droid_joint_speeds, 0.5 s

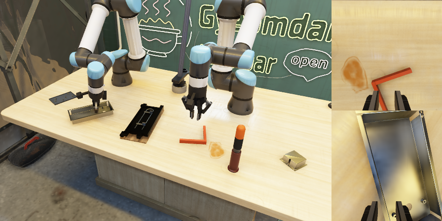R joints 9 17 111 114 106 -116, 516 -277 81, -18 -31 -94, -77 -55 33, 24. L joints -1 0 113 112 90 -1, 521 289 200, 0 -1 -100, 0 -100 1, 21. Camera 1407 564 811, -76 -36 -54, -43 90 0

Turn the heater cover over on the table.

[0.10, -0.42, 0.57, 0.59, 0.00, 1.28, 0.72, 0.00, 0.00, 0.00, 0.00, 0.00, 0.00, 0.75]
